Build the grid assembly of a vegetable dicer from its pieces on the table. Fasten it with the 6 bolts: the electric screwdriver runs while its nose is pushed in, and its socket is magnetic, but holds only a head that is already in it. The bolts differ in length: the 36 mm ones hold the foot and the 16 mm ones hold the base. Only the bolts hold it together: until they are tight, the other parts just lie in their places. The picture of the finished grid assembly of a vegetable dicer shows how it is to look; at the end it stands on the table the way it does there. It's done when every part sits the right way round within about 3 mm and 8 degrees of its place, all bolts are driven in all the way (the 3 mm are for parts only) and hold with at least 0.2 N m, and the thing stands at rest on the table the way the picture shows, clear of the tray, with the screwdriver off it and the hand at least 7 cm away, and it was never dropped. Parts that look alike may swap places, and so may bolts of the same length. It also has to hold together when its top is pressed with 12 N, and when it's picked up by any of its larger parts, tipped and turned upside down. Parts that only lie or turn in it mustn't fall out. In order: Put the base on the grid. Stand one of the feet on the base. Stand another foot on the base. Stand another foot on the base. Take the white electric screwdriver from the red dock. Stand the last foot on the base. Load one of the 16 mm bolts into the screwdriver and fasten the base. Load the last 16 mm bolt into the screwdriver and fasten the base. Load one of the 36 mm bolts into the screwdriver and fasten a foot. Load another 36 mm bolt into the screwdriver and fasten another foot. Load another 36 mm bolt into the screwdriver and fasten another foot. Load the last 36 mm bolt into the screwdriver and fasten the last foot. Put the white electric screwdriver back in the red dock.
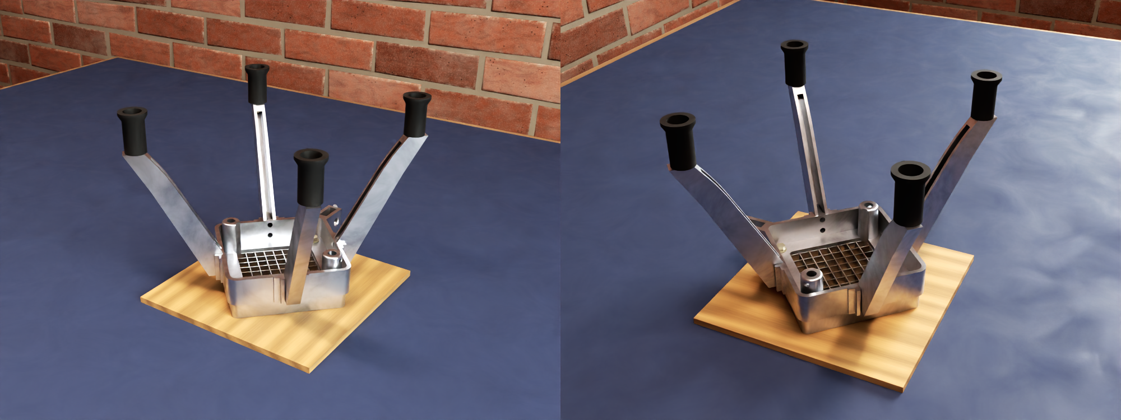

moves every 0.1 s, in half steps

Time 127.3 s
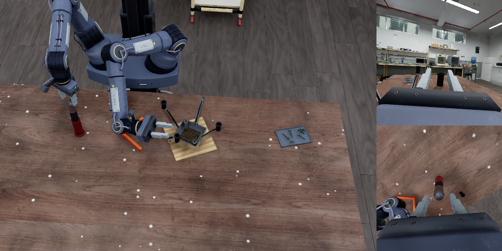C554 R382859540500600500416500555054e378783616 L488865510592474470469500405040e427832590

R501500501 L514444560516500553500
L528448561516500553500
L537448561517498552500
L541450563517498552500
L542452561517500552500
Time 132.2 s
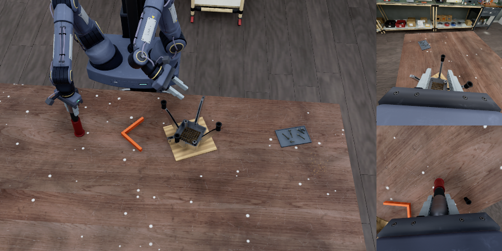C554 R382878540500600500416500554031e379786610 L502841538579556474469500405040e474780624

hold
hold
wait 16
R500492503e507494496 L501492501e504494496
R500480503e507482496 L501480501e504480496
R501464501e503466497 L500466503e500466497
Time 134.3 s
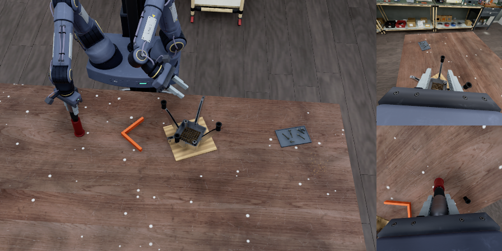C554 R382876540500600500416500554031e380784610 L502838538579556474469500405040e475778624

R500450500e500454497 L500454503e497454497
R500440500e501444499 L500444503e497444497
R501432501e501436499 L500438503e497436497
R501428501e500428497 L500432503e496428496
R501428501e499420493 L501430501e496420493
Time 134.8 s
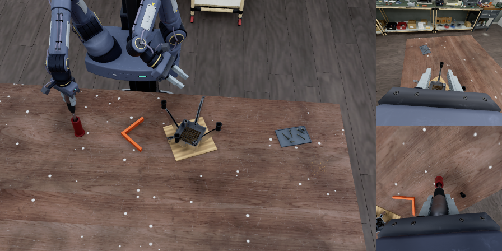C554 R382860540500600500416500554031e380771611 L502823538579556474469500405040e476766625

R501430501e499414490 L501430501e495412491
R501432501e498408486 L503434503e492406488
R500440503e498408483 L501440504e491404487
R499450501e498412480 L500452503e491406484
R500460500e497420479 L500462503e489414483
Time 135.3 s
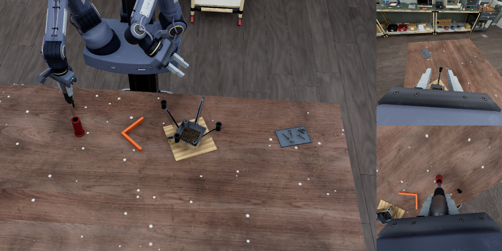C554 R382844540500600500416500554031e381758613 L502807538579556474469500405040e476753626

R501472501e497432479 L503476503e489428483
Re498452483 L503488503e492448485
Re498470486 Le492466488
R500498503
hold
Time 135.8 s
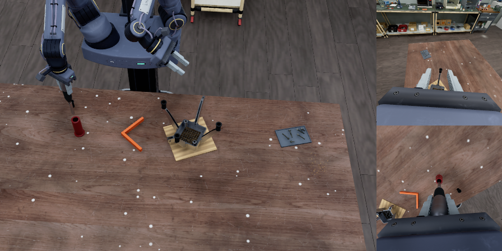C554 R382843540500600500416500554031e380749610 L502805538579556474469500405040e475743624

L500498503
hold
hold
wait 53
L498500504500500500505
L485510508501500501500
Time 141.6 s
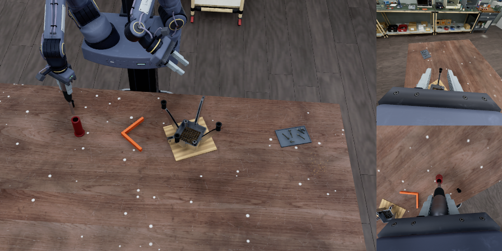C554 R382842540500600500416500554031e380750610 L502806538579556474469500405040e475744624

L470522511505500509500
L453532516512498519500
L438540521520498531505
L427546524527500538497
L422546525529502544500
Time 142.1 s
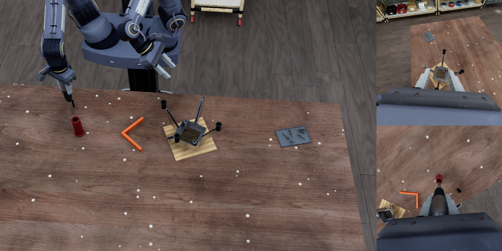C554 R382842540500600500416500554031e380750610 L488814542566573483469507405045e474744621

L418546526528502545500
L412546529528500548500
L410546528528502548500
L408544527526502549500
L410544528525502548500
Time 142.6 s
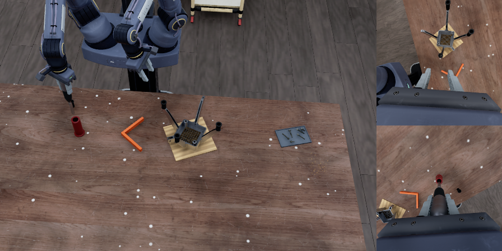C554 R382842540500600500416500554031e380750610 L463828549526596506461516409042e477746615

L408544530523502549500
L405544530523504549500
L407544528522504551500
L407544528519502550500
L405544527519502550500
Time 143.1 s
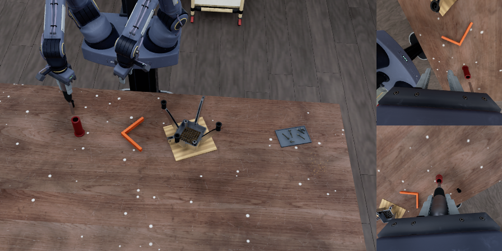C554 R382842540500600500416500554031e380750610 L441838556488596524452516413042e478749607

L405542527519502550500
L407544525517502552500
L408546527516500553500
L412548526516500550500
L411550524514500545500
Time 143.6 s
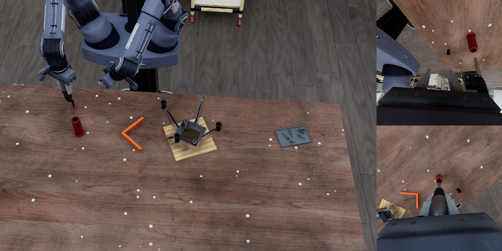C554 R382842540500600500416500554031e380750610 L414852563446574540445505416042e479757592

L412554526508500536500
L414562527503498521500
L418566526501498510500
L421572526
L425576525
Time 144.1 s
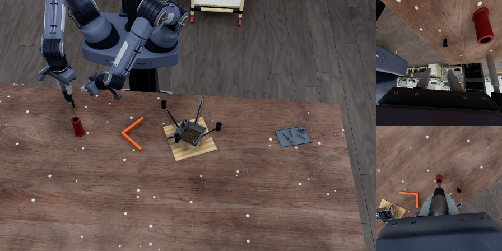C554 R382842540500600500416500554031e380750610 L394866568436564542445501416042e470771579

L427580524
L432582521e433566477
L438588521
L445592520
L457590518
